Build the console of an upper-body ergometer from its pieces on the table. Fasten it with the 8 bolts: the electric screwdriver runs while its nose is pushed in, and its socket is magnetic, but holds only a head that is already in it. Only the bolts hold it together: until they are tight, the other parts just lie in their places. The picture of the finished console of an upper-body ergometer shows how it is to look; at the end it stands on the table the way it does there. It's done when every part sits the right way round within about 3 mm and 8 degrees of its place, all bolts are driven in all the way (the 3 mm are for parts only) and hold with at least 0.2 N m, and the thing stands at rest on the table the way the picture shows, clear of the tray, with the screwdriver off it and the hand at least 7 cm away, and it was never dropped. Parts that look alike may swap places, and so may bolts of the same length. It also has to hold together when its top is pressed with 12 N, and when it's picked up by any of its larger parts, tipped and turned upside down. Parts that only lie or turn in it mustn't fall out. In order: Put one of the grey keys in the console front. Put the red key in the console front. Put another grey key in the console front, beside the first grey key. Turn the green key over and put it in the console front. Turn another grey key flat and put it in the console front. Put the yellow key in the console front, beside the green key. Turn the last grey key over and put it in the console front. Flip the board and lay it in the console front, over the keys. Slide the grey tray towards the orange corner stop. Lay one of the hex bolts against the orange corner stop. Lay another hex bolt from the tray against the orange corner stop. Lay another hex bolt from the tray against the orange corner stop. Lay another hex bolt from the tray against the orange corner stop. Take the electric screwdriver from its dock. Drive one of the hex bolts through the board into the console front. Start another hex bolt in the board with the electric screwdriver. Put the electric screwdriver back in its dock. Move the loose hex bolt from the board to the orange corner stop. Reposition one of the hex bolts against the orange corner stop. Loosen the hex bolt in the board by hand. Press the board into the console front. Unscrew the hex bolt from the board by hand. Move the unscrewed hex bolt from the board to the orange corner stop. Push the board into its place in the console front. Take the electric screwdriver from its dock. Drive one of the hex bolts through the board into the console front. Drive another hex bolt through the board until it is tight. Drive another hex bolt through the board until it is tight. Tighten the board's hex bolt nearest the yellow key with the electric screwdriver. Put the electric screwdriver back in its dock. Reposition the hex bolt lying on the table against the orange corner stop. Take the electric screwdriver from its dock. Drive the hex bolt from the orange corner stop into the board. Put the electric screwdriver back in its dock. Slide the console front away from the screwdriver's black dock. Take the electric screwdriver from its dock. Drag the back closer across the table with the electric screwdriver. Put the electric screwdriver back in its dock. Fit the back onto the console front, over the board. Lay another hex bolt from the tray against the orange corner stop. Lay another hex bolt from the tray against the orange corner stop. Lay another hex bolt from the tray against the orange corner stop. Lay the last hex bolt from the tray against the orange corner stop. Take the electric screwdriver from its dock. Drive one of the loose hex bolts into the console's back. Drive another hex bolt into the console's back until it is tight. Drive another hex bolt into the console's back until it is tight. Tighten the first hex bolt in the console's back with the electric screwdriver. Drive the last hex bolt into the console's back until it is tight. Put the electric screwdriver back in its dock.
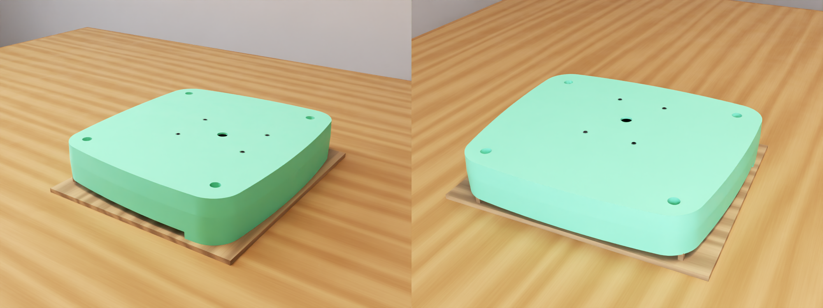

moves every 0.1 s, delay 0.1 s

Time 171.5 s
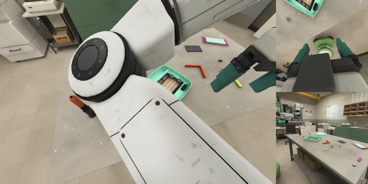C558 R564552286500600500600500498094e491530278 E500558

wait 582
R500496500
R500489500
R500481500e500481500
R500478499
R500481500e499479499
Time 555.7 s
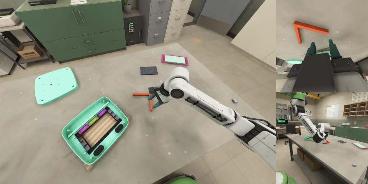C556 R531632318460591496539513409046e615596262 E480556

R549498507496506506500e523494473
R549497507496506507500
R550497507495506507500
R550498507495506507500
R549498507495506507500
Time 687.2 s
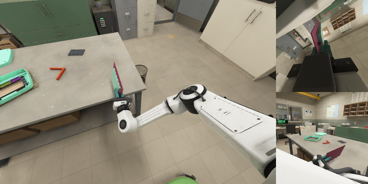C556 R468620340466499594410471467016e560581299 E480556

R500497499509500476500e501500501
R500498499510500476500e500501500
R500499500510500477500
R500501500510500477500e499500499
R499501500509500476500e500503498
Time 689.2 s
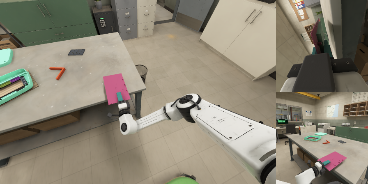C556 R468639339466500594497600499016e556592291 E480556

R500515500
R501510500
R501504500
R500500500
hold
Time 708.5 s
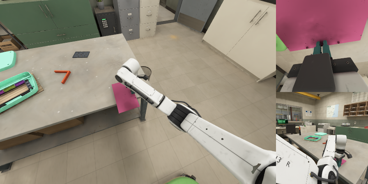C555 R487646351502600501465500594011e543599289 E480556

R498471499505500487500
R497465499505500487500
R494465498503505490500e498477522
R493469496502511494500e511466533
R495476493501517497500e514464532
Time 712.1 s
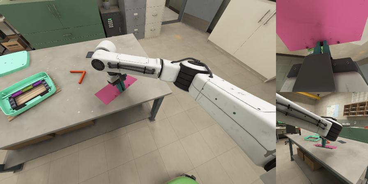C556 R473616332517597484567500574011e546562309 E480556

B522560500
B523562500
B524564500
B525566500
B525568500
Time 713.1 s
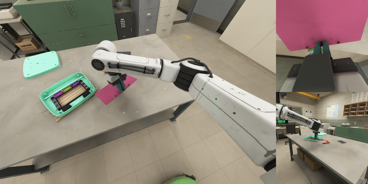C556 R471615331517597485567500574011e541561308 E480556

B525566500
B524564500
B523561500
B522559500
B521556500
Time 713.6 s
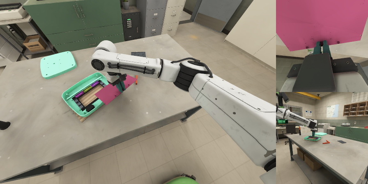C556 R469616330517597485567500574011e539562307 E480556

B519552500
B518548500
B516543500
B514539500
B513534500
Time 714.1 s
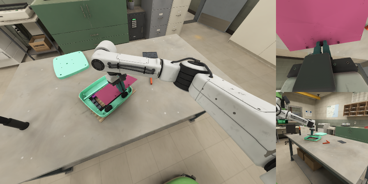C556 R472615329517597485567500575011e542561307 E480556

B511529500
B509524500
B507518500
B505513500
B502507500
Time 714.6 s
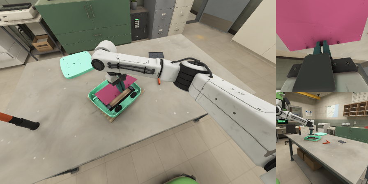C556 R475616331517597485566500575011e545561308 E480556

hold
hold
hold
hold
hold
hold
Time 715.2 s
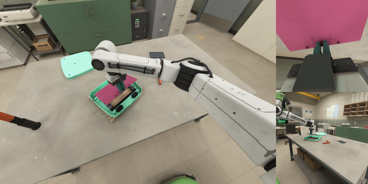C556 R475616331517597484567500574011e545562308 E480556

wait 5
R499501500
R498507501e498494502
R497511502e498490504
R499511503e498491503
R500508501
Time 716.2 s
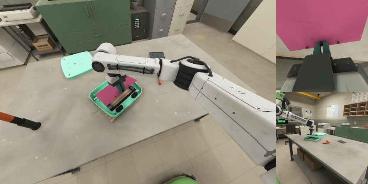C556 R474620332517597484567500574011e544560309 E480556

R500503500
R500501500
hold
hold
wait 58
R500504500502500502500
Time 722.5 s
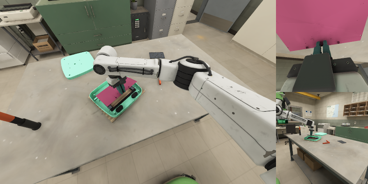C556 R474622332517597484567500574011e544560309 E480556

R500512500505500506500e514508499
R500520500508500509500
R500523499509500510500
R499523499509500509500
R500521499507500508500
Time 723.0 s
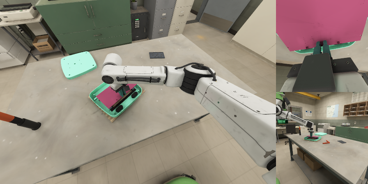C556 R474631332504600497567499574011e553567306 E480556

R500517499505500506500
R500511500
R500507499
R501502500501500501500
Re502498502
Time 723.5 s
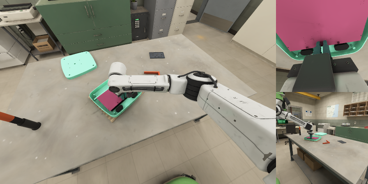C556 R474638332499600501567500574011e556572304 E480556

hold
hold
hold
R500500500
R500501500
R499503500
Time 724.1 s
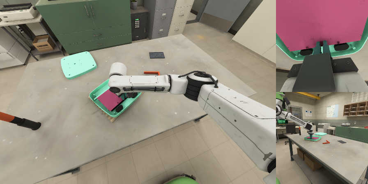C556 R474638332499600502567500574011e556572304 E480556

R499503500
R499503500
R500503500
R500503499
R500503499
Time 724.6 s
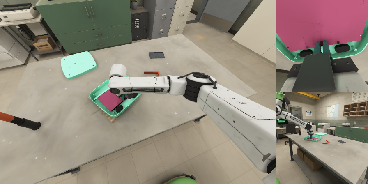C556 R474640332498600502567500574011e556573303 E480556

hold
R500499500
hold
hold
R500499499
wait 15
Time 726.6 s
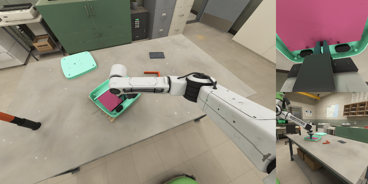C556 R474640332498600502568500574011e556573303 E480556

hold
hold
hold
hold
hold
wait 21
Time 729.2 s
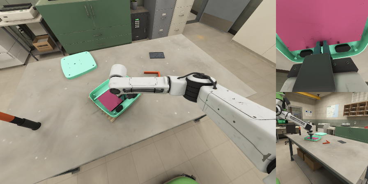C556 R474640332498600502567500574011e556573303 E480556

hold
hold
hold
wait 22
R501499499
hold
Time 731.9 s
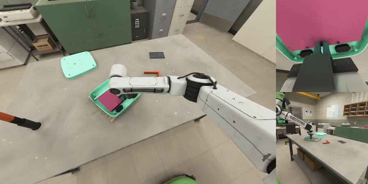C556 R474640332498600502567500574011e556573303 E480556

hold
hold
hold
hold
hold
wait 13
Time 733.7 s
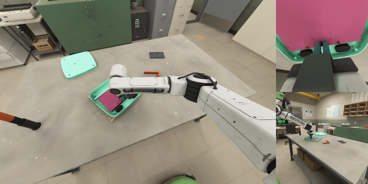C556 R474640332498600502567500574011e556573303 E480556

hold
hold
hold
hold
hold
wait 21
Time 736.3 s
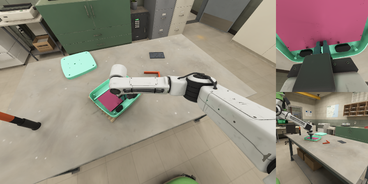C556 R474640332498600502567500574011e556573303 E480556

hold
hold
hold
hold
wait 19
R500500500500500500515
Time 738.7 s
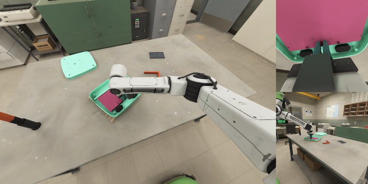C556 R474640332498600502567500574011e556573303 E480556

R500500500500500500507
hold
hold
hold
hold
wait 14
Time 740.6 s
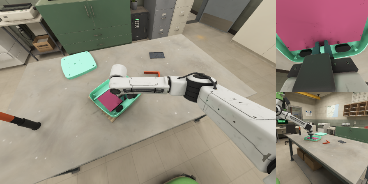C556 R474640332498600502567500574018e556573303 E480556

hold
hold
hold
hold
hold
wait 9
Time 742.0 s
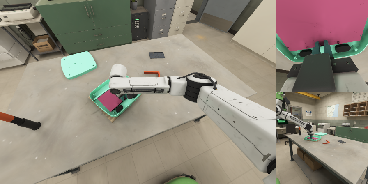C556 R474640332498600502567500574018e556573303 E480556

hold
hold
hold
hold
hold
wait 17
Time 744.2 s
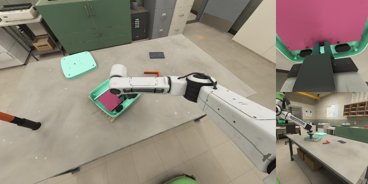C556 R474640332498600502567500574018e556573303 E480556

hold
hold
hold
hold
hold
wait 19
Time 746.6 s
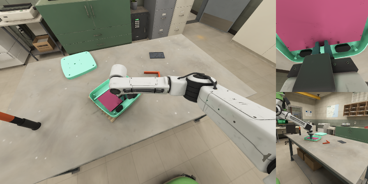C556 R474640332498600502567500574018e556573303 E480556

hold
hold
hold
hold
hold
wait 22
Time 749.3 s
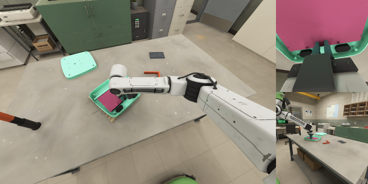C556 R474640332498600502567500574018e556573303 E480556

hold
hold
hold
hold
hold
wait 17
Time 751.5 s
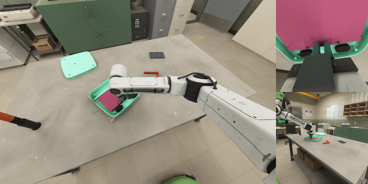C556 R474640332498600502567500574018e556573303 E480556

hold
hold
hold
hold
hold
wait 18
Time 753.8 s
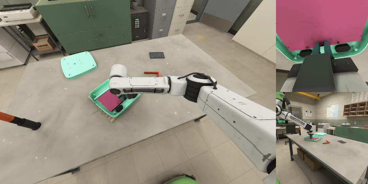C556 R474640332498600502567500574018e556573303 E480556

hold
hold
hold
hold
hold
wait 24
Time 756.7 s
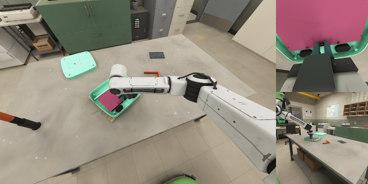C556 R474640332498600502567500574018e556573303 E480556

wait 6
R500497500
R501487500
R503477501500499500522
R508468505500497499500
R515467512500493499500
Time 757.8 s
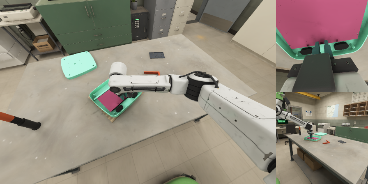C556 R475634332498600502567500575018e558570305 E480556

R525473519499488500500e520480508
R533483524499484500500
R536492526499482499500
R537497526500481499500
R537499527500481499500e523488501
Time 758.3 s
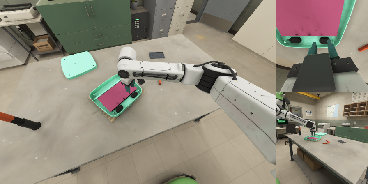C556 R490624343499600501546500589040e570562307 E480556

R538499528500482500500
R538499528499482499500
R538498527500482499500
R536499526500482499500e515487500
R532499524500484500500
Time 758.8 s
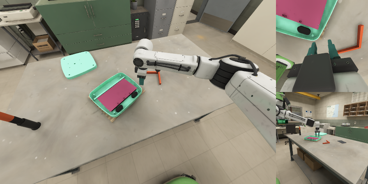C556 R507623356500600500517500598040e578557307 E480556

R524499519500488500500
R516499512500492500500
R507499505500496500500
R502500501
hold
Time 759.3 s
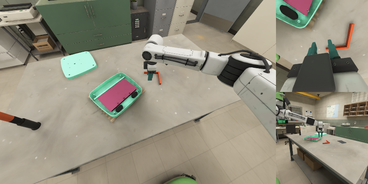C556 R519623364500600500498500600040e582554307 E480556

hold
hold
B501499500
B504496500
B508492500
B513489500
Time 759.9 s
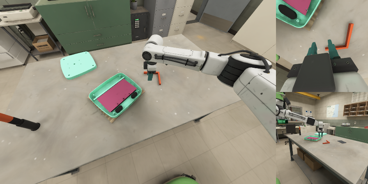C556 R519623364500600500497500600040e583554307 E480556

B518485500
B521481500
B525478500
B528475500
R500500501 B531472500
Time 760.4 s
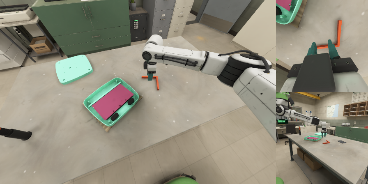C557 R518626368500600500496500600040e583557312 E480556

B534469500
B536468500
B538467500
B538466500
B539465500
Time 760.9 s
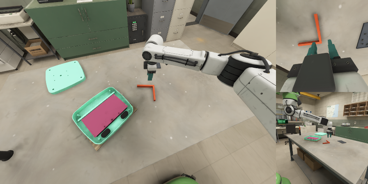C556 R523623370500600500497500600040e587554313 E480556

B539465500
R500500500 B537466500
B536468500
B534470500
B532472500
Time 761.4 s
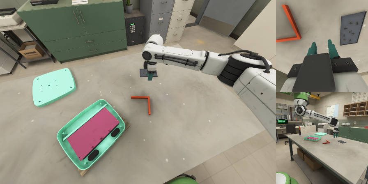C556 R522627366500600500498500600040e586558309 E480556

B529474500
B525477500
B522480501
B518484500
B513488500
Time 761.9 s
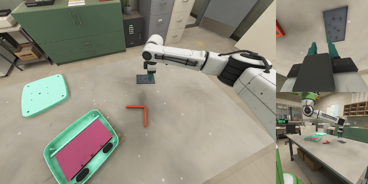C557 R518625361500600500497500600040e582556303 E480556

B509492500
hold
hold
hold
hold
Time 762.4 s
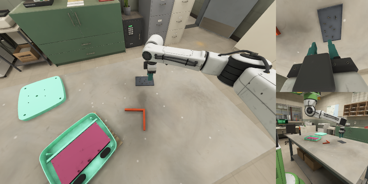C556 R520622363500600500498500600040e584554305 E480556

hold
hold
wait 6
R500504501
R500512502
R500519502
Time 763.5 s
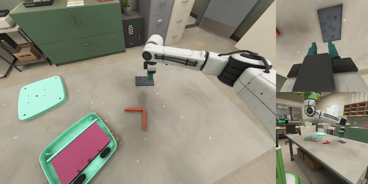C556 R520624363500600500498500600040e583555305 E480556

R501523501
R500522500
R499517500
R500509501
hold
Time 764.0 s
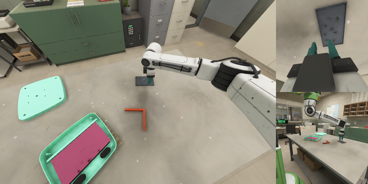C556 R520634363500600500498500600040e581560304 E480556

R500500500
hold
hold
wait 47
R498501500500500500471
R492503499
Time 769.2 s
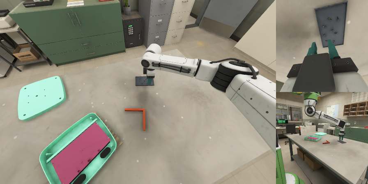C556 R520634364500600500498500600040e580560304 E480556

R485505499
R481507499
R480508499e483501504
R480508498
R480508498
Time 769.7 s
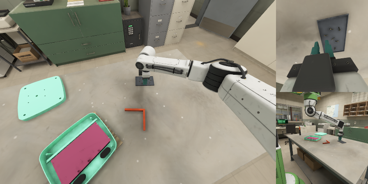C556 R512638363500600500498500600018e574561305 E480556

R478508497
R479508498
R484509499
R490509500500500501500
R496505500
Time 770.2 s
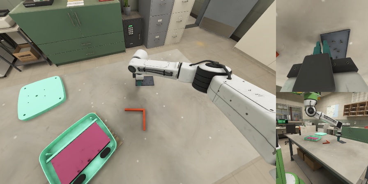C556 R502643362500600500498500600011e564563306 E480556

hold
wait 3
R500500500
R500502500
R499503500
R500504500
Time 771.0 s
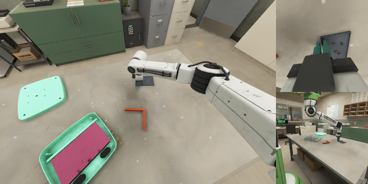C556 R502644363499600500498500600011e563564306 E480556

R500503499
R500503499
R500503500
R500504500
R500503499
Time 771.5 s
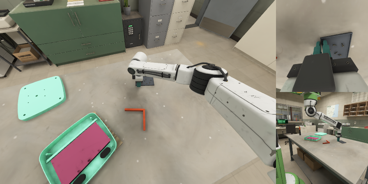C556 R502645363499600500498500600011e563565305 E480556

R500500500
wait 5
R500500500500500500489
hold
hold
hold
hold
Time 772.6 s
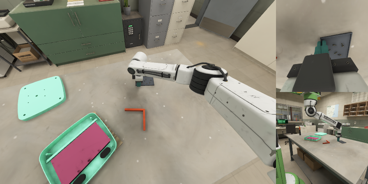C556 R502645362499600500498500600003e563565305 E480556

R500500500
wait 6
R501500496
R504499487
R507499478
R509500472
R509500471
